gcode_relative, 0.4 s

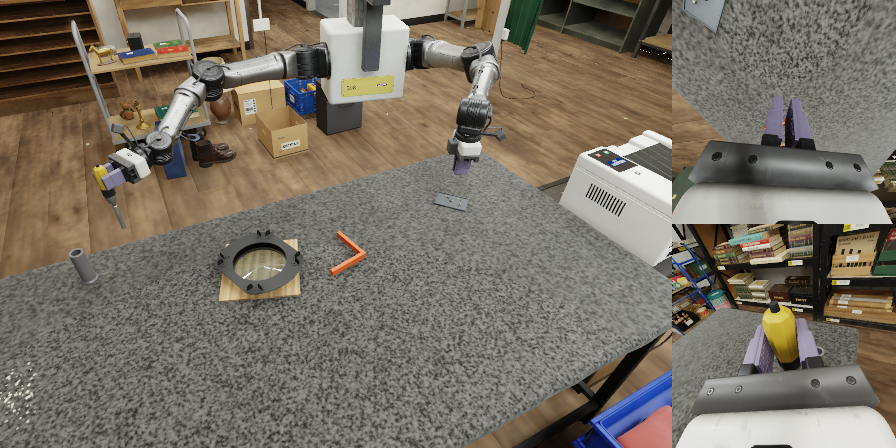R 585 -855 318, 64 -76 -7, -76 -65 0, 30. L 683 107 278, -2 2 -100, 98 -17 -2, 8. Base. Camera 1608 -476 942, -74 17 -65, 22 97 0

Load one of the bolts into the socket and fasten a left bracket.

T1 G91 G1 X0.1 Y-0.4 Z0.2 A0.0 B0.0 C0.0 S0.0
T2 G91 G1 X0.0 Y0.0 Z0.0 A0.0 B0.0 C0.0 S8.9
M100 (base) -87.0 -19.5 0.0
